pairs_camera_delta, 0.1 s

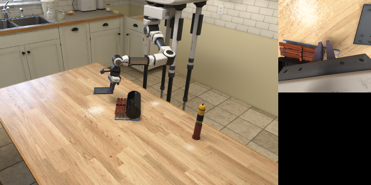R -192 -10 1599, -23 88 41, -38 -47 80, 11. Base. Camera 891, 4 -87 -50

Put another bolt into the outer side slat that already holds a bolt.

position x=-11 y=-15 z=+27 rotation rx=-1.6 ry=-9.1 rz=-0.3
